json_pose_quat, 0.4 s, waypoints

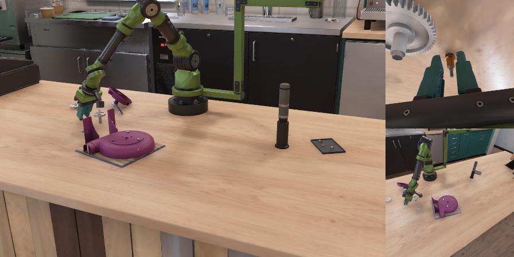R 282 -332 29, -13 -48 -87, 97 -26 0, 22. Camera 1647 825 614, -84 -41 -36, -43 90 -2
{"arm": {"position": [0.282, -0.332, 0.029], "rotation": [0.159, 0.767, 0.587, -0.205], "gripper": 0.022}}

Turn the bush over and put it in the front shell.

{"arm": {"position": [0.281, -0.338, 0.021], "rotation": [0.159, 0.767, 0.587, -0.204], "gripper": 0.019}}
